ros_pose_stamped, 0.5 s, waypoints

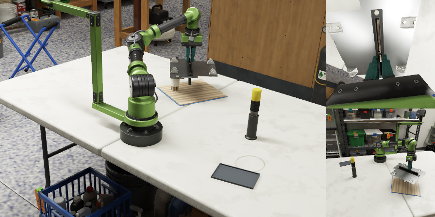R 495 147 931, 7 8 -99, -73 69 0, 14. Camera -1131 -1054 1618, 69 58 -43, 65 -76 3
pose: {position: {x: 0.4945, y: 0.1471, z: 0.9308}, orientation: {x: -0.395, y: 0.917, z: 0.022, w: 0.046}}
gripper: {position: 0.0136}

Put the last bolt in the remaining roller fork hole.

pose: {position: {x: 0.4904, y: 0.1488, z: 0.9288}, orientation: {x: -0.526, y: 0.849, z: 0.029, w: 0.042}}
